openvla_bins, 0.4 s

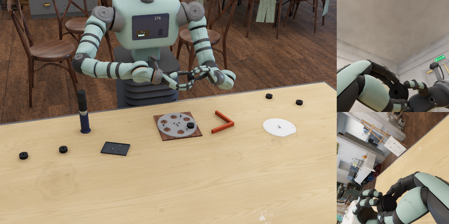R 85 -139 1578, 92 -29 28, 39 83 -40, 30, tips 13 17 104, 20 59 105, 6 59 105. L 99 -146 1584, -91 31 -28, -10 49 86, 30, tips 13 -18 104, 20 -60 105, 5 -61 106. Base. Camera 1050, 2 -85 -53

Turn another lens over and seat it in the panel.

128 128 128 128 128 128 106 128 119 130 129 133 129 128 132 129 128 128 128 128 128 128 47 128 128 128 128 128 128 128 128 128 128 128 128
